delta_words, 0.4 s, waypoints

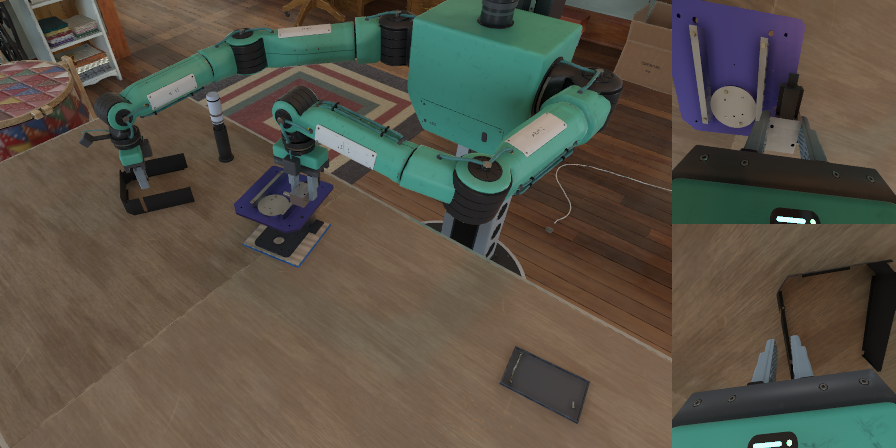R -517 778 954, 1 100 1, -35 -1 94, 18. L -84 691 804, 1 100 0, 87 -1 -50, 35. Base. Camera 883, -1 70 71, 100 2 0

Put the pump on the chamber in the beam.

R left 3 down 21 near 1 cw 1 L left 70 down 7 away 31 ccw 2 tipleft 1 close 10 B500500500
